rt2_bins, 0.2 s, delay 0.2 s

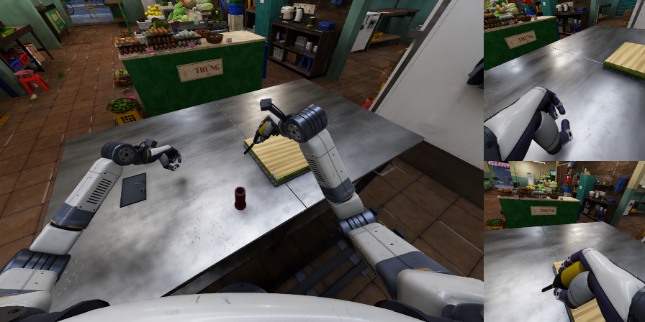R 590 -66 224, 18 48 -86, 97 -20 9, 27, tips 15 24 124, 24 65 125, 5 66 125, -10 43 56, -22 42 51. L 572 262 81, -5 -50 -86, -100 2 5, 3, tips 18 -34 106, 18 -60 108, 6 -44 74, -10 -41 66, -22 -39 60. Base. Head 0 48. Camera 130 0 599, 67 0 -74, 0 -100 0

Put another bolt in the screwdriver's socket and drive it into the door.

0 136 122 128 111 134 128 224 128 128 128 128 128 128 128 128 128 128 128 128 128 128 128 123 163 127 146 129 140 247 128 128 128 128 128 128 128 128 128 128 128 128 128 128 128 128 128 128 128 128
